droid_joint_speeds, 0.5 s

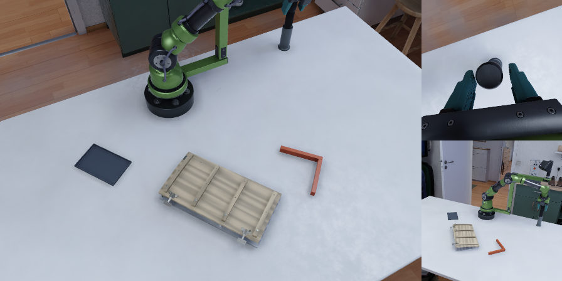R joints -63 40 40 73 -28 82 80, -49 512 183, -36 4 -93, 13 99 0, 54. Camera 854 -260 967, -53 26 -81, 45 90 0

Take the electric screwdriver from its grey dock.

[-0.04, 0.13, 0.17, 0.02, -0.38, -0.05, 0.29, 0.45]
